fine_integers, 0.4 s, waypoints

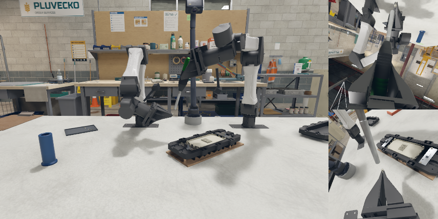R 262 -138 117, -7 86 -50, 98 -3 -19, 2. L 290 -81 281, -31 -91 -27, 95 -29 -12, 35. Camera 1019 -143 312, -97 -3 -22, -3 100 0
26153,-13841,11713,-16591,-14331,-7431,174,28990,-8100,28088,16209,13202,-13470,3517

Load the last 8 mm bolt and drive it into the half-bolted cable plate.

25657,-13182,12548,-16407,-14318,-7401,0,28986,-8095,28085,16208,13212,-13466,2472
